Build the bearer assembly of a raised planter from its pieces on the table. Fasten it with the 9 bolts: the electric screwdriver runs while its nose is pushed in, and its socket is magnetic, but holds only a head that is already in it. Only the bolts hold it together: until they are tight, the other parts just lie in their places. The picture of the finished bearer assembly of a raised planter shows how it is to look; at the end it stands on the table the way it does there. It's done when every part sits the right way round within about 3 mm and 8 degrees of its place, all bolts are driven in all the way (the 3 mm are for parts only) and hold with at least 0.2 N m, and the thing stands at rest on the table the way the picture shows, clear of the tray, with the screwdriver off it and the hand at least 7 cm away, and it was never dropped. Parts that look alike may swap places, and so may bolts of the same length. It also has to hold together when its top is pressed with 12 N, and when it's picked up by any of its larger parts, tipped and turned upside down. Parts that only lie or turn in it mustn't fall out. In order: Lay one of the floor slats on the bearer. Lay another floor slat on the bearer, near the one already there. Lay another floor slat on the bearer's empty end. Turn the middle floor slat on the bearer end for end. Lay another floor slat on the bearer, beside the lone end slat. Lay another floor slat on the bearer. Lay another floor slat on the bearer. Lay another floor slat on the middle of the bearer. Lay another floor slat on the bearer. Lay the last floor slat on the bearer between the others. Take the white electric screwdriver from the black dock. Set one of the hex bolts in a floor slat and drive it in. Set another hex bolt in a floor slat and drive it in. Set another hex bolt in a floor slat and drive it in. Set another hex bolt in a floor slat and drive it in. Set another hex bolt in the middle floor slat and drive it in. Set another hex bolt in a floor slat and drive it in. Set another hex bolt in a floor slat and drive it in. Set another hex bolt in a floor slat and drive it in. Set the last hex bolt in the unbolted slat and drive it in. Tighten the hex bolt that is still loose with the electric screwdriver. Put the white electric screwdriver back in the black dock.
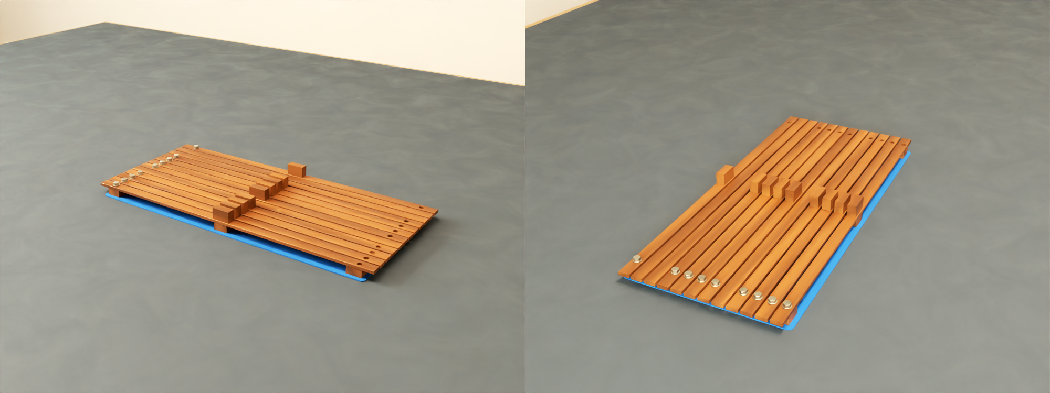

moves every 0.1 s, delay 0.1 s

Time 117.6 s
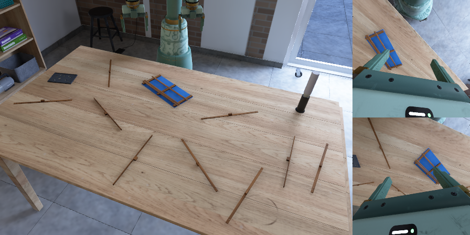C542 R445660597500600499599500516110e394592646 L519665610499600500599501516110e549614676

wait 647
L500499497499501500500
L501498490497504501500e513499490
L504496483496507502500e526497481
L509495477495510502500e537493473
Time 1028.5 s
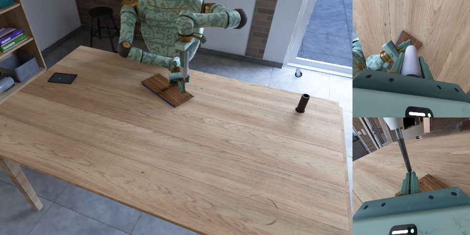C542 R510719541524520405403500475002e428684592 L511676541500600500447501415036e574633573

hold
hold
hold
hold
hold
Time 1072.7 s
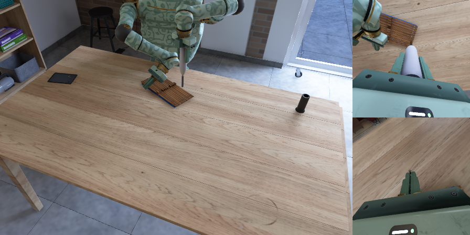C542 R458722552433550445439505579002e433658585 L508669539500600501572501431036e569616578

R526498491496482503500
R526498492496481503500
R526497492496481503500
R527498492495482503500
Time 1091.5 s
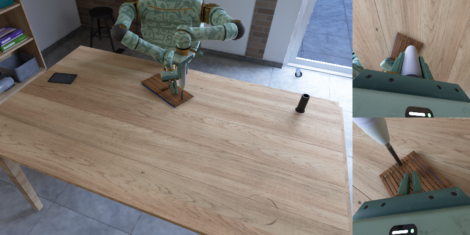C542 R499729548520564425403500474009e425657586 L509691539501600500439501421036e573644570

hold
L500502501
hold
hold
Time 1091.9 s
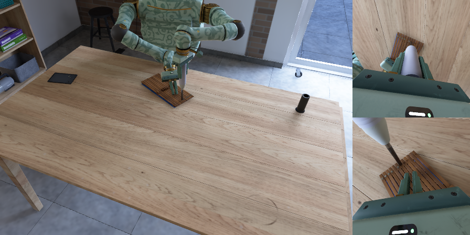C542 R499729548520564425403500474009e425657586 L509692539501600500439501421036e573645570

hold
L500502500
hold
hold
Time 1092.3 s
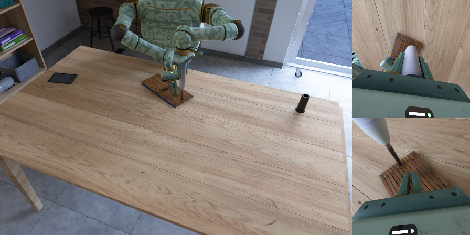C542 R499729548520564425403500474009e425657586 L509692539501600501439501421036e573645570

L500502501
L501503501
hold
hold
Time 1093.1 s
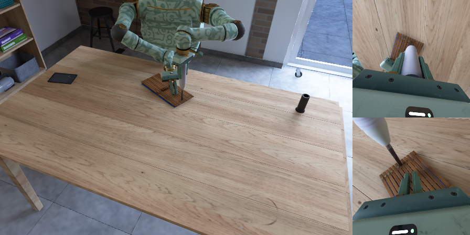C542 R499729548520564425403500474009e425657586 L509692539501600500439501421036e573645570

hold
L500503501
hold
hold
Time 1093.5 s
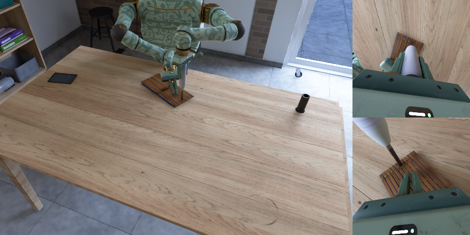C542 R499729548520564425403500474009e425657586 L509692539501600500439501421036e573645570

L500502500
hold
hold
L500503501
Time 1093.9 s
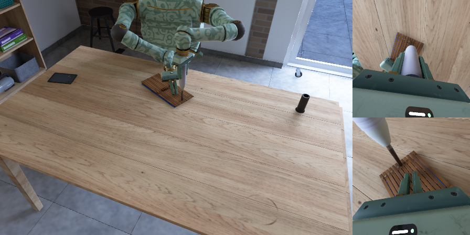C542 R499729548520564425403500474009e425657586 L509692539501600500439501421036e573645570

hold
hold
hold
L500502500
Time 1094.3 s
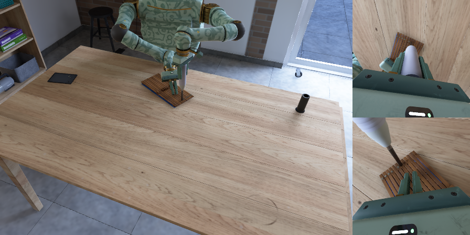C542 R499729548520564425403500474009e425657586 L509693539501600500439501421036e573645570

hold
hold
hold
hold
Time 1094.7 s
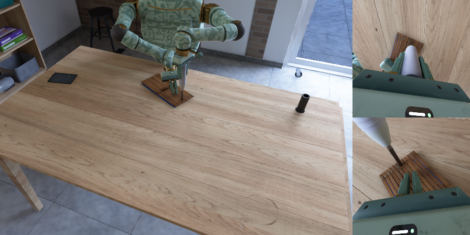C542 R499729548520564425403500474009e425657586 L509693539501600500439501421036e573645570

hold
hold
hold
hold
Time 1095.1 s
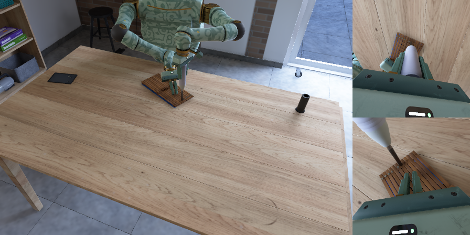C542 R499729548520564425403500474009e425657586 L509693539501600500439501421036e573645570

hold
hold
hold
hold
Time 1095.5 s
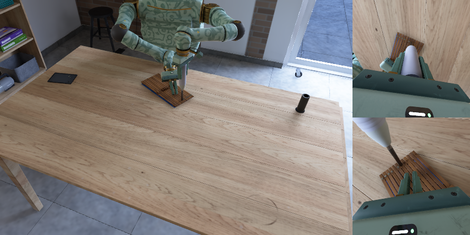C542 R499729548520564425403500474009e425657586 L509693539501600500439501421036e573645570

hold
R500501500
R500503500 L500501501
R500504501 L501499501
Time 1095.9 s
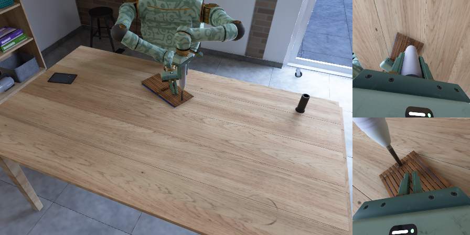C542 R499730548520564425403500474009e425658586 L509692539501600500439501421036e573645570

L501498500
R500501500 L500497500
R500501500 L500495500
L500492501
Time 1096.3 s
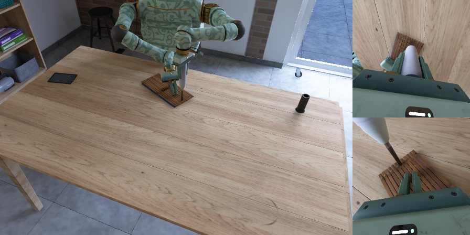C542 R499730548520563425403500474009e425658586 L509692539501600501439501421036e573645570

R500499501 L500489501
R500492501 L500484501
R500482501 L500480501
R491479503501502500500 L500478501500495500500
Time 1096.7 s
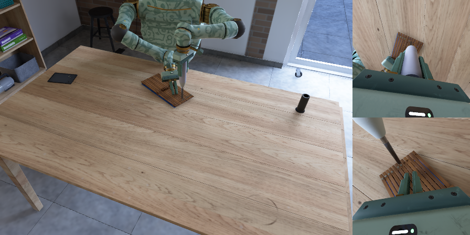C542 R499727548520564425403500474009e425655586 L509686539501600501439501421036e573641570

R479482506503504500500 L499481500500489500500
R465489510505507501500 L499486499500484500500
R453497513507509501500 L499490499500482500500
R447501515508510501500 L499492500499482500500
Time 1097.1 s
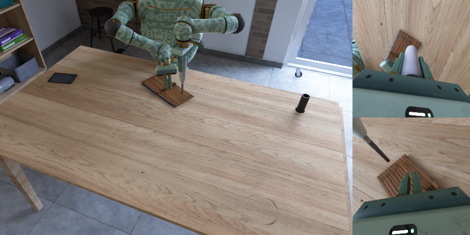C542 R482722552512570429401501485009e414649587 L509680538501600501460501408036e572635571

R445501516508511501500 L499492500500482500500
R445502517508511501500e463487515 L499492501500482500500
R445502517508511501500 L499492500500482500500
R446501517509511500500 L499493500500482500500
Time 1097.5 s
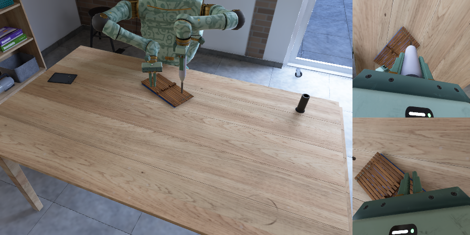C542 R462723558502576436400501498009e398644594 L508678539500600501483501402036e571631572

R446501516509510500500 L499492500500481500500
R447501516508510500500 L499492500500481500500
R447501517508511499500 L499492500500482500500
R447501517508511499500e458505538 L499493500500482500500
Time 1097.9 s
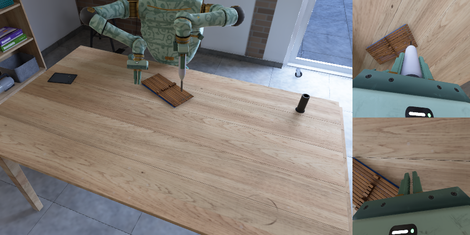C542 R439723564494584445401502513009e380641606 L508676538500600501510501401036e570627573

R446502518509511499500e458511543 L499492500500482500500
R446502517508511499500e461514548 L499492500500482500500
R446501516508511498500 L500491500499482500500
R446501517508511498500 L500491501499482500500
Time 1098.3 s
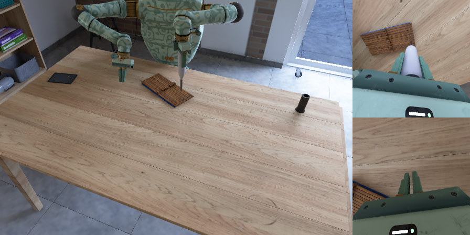C542 R416724571488590457404501529009e363646626 L507673538500600501537501407036e569623575

R447501517508510498500e477513550 L500493500500482500500
R448501516507510497500 L499493499500482500500
R448501517507511497500 L499492499500481500500
R448500517507511497500 L500492500500482500500
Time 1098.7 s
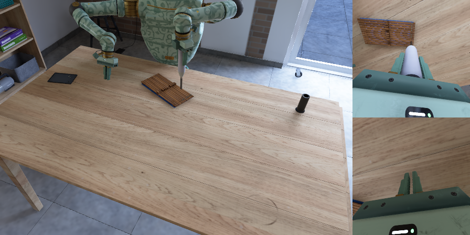C542 R394724577487594469410502543009e355650646 L507670538500600501561501421036e568619576

R449500516507510497500 L500493500500485500500
R449500516507510496500 L499495500500490500500
R448500517507511496500 L499496501
R448500517507511496500
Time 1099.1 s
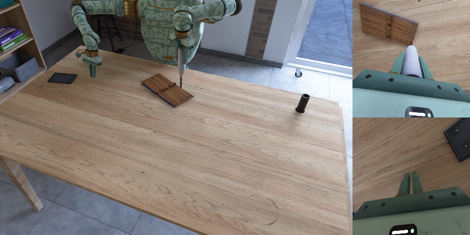C542 R371725584489598481418502557009e353653661 L506669537499600501573501431036e566617577

R449500516506510496500 L501498501
R450499516506510496500
R450499517506510495500
R453499516506510495500
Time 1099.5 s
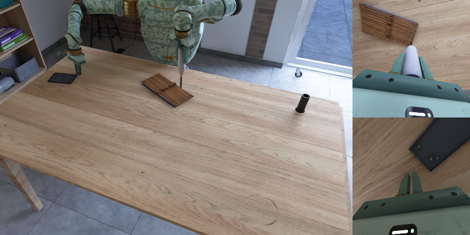C542 R349725591494600492427501568009e353654666 L506669537499600501572501431036e567617577

R456500514505509496500
R465499511504507497500
R476499508503505498500
R487499504502510500500
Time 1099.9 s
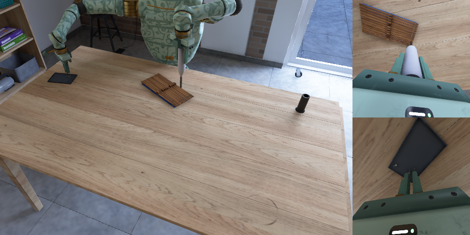C542 R334725595500600498435501576009e353654665 L506669537500600501572501431036e567617577

R495500502501518500500
R499500501500530500500
R500500501500541501500
R500499501500548501500
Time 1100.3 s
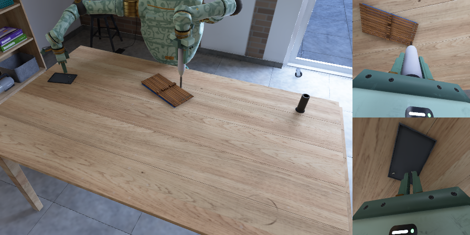C542 R333725596499600500472500596009e353654664 L506669537500600501572501431036e567617577

R500499500500550500500
R500499500500550500500
R500500500500550500500
R500499501500550500500
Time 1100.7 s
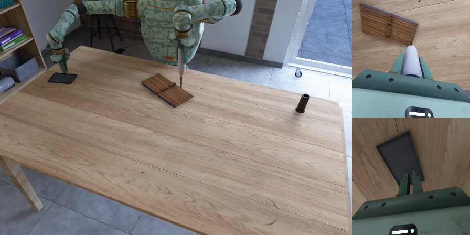C542 R332725596499600500552501585009e353654664 L506669537500600501572501431036e567617577

R500499501500550500500
R500500501500551500500
R501500501500551500500
R501499501500550500500
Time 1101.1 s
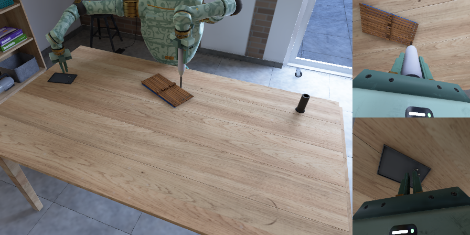C542 R332725596499600501593501536009e353654664 L506669537500600501572501431036e567617577

R500499501500550500500
R500499501500550500500
R500499501500550500500
R500499501500550500500
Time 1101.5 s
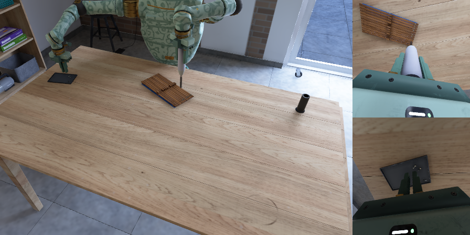C542 R333725596499600501589501455009e353655664 L506669537500600501572501431036e567617577

R501499500500551500500
R501500500499544500500
R500500501499534500500
R500501501500521500500
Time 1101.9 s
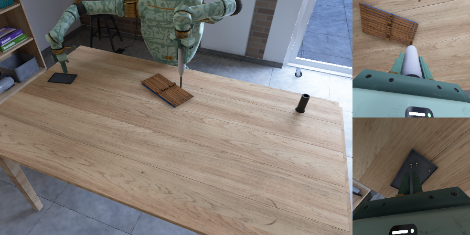C542 R333725596500600500553500415009e353655664 L506669537500600501572501431036e567617577

R500504501
R500506500
R500506500
R500504501
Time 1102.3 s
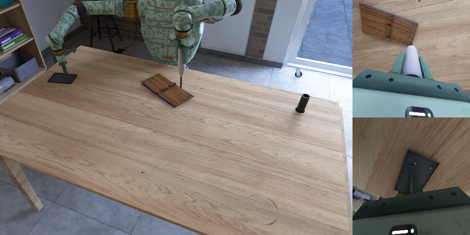C542 R333727596500600501546501411009e353655663 L506669537500600501572501431036e567617577

hold
hold
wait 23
R501501500
R501503500500498500500
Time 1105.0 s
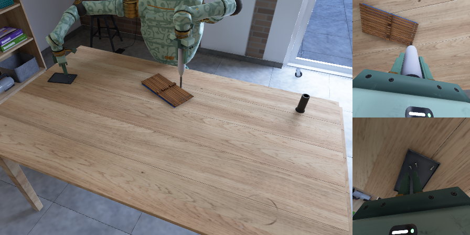C542 R333728596500600501546501411009e353655663 L506669537500600501572501431036e567617577

R501504501500497500500
R501504501500497500500
R501505501499497500500
R501505501499497500500
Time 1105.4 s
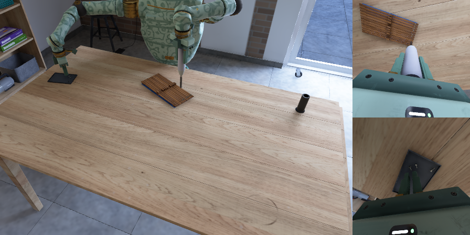C542 R333730596500600500550500414009e353655663 L506669537500600501572501431036e567617577

R501504501500497500500
R501504501500497500500
R501504501500497500500
R501504501500498500500
